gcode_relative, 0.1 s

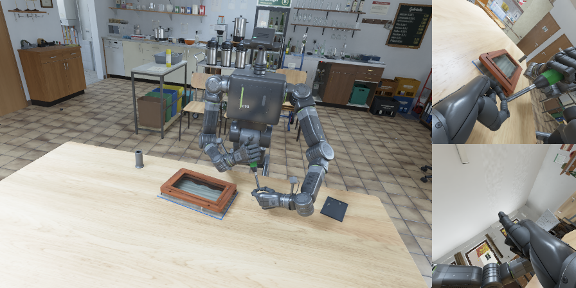R 336 82 264, -42 86 31, 82 20 54, 0, tips 65 95 79, 22 42 71, 5 37 67, -11 34 66, -27 36 69. L 412 96 83, -86 -45 -24, -49 85 19, 0, tips 18 -41 105, 19 -53 107, 7 -45 62, -10 -43 56, -22 -42 51. Base. Camera 1392 79 779, -87 -17 -45, -23 97 7

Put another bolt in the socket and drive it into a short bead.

T2 G91 G1 X0.6 Y0.7 Z-1.0
